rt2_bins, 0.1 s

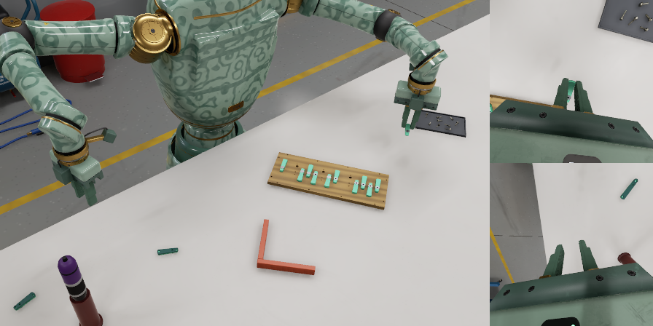R 339 -552 901, 0 0 -100, 97 25 0, 30. L 577 295 852, 0 0 -100, 82 57 -1, 13. Base. Camera 1151 -731 1704, -58 45 -68, 61 79 1

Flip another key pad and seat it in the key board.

0 128 128 128 128 128 128 186 128 128 128 128 128 128 234 128 117 128
